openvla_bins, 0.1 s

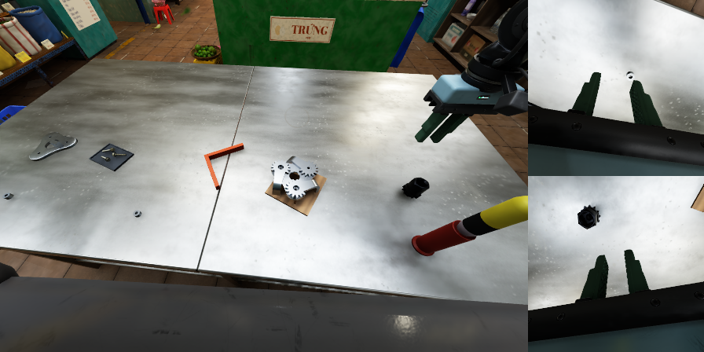R 367 -89 407, 0 58 82, -100 -4 3, 24. L -688 23 432, 0 58 82, -100 -4 2, 40. Base. Camera 461, 0 -58 -82

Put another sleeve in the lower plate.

128 128 128 128 128 128 55 121 130 137 128 128 128 93 128 128 128
